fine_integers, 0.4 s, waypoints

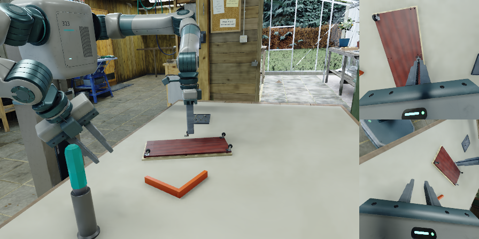R 465 -384 875, 12 55 -83, 63 60 49, 34. L 602 -16 816, 0 0 -100, -36 93 0, 7. Base. Camera 882 -897 1156, -33 89 -30, 94 33 -5
46546,-38404,87490,-10362,-27349,-8825,3441,60195,-1569,81640,5717,-30881,34,657,0,0,0

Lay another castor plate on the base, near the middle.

41873,-48943,86491,-14865,-25519,-7578,3740,60187,-1618,81215,5717,-30904,52,0,-1,3,-1
